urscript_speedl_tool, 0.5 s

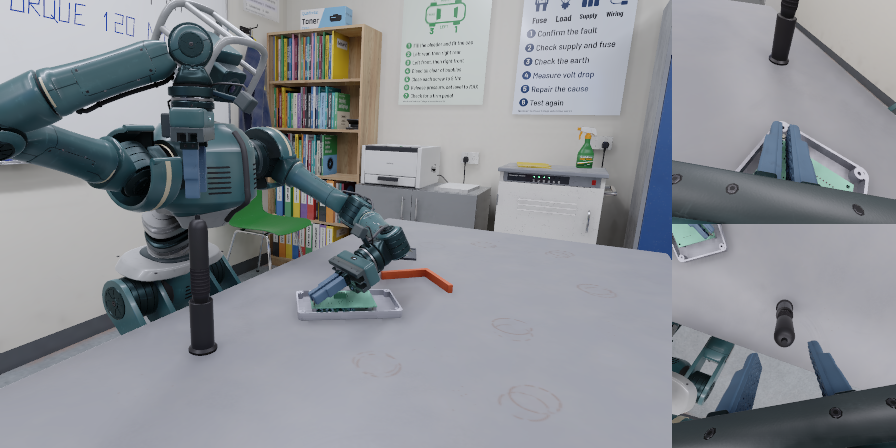R -218 101 701, 0 100 1, 12 1 -99, 52. L -30 336 846, -77 42 -47, -52 0 86, 6. Base. Camera 379, 1 22 98, 100 -2 0

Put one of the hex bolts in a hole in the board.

speedl(in_tool([0.000, 0.000, 0.000, 0.00, 0.00, 0.00]), a=5) # right
rq_move(135) # right
speedl(in_tool([-0.004, 0.001, 0.002, 0.00, 0.00, 0.00]), a=5) # left
rq_move(247) # left
set_base([0.000, 0.000, 0.000])
